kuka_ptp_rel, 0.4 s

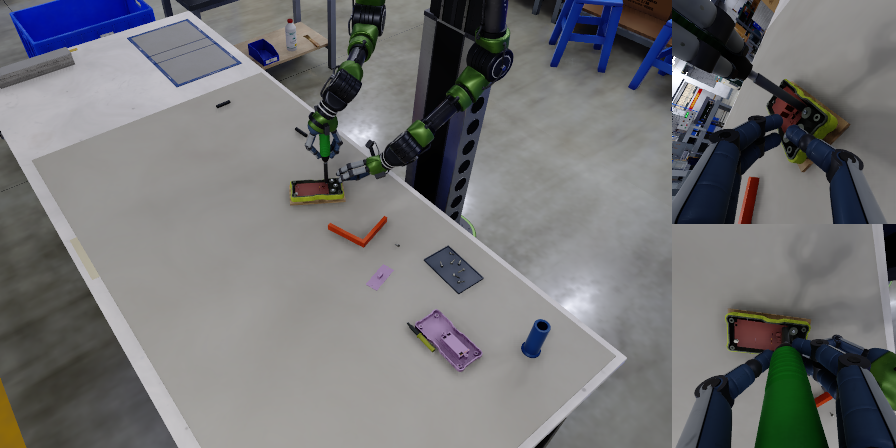R joints -39 4 86 -34 -70 -116, 457 17 906, -1 2 -100, -95 32 2, 19, tips 0 -18 144, 12 17 145, -12 19 146. L joints -5 -16 77 43 -50 -36, 426 71 828, 77 -51 -37, -55 -24 -80, 4, tips 0 11 145, 12 -10 147, -12 -10 147. Torso joints 796. Base. Camera 1236 1101 1995, -42 -55 -73, -80 61 0

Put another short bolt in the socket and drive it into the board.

R: PTP_REL {A1 -0.02, A2 0.07, A3 -0.11, A4 -0.01, A5 0.02, A6 0.04}
R: GRIP(4.5)
L: GRIP(4.1)
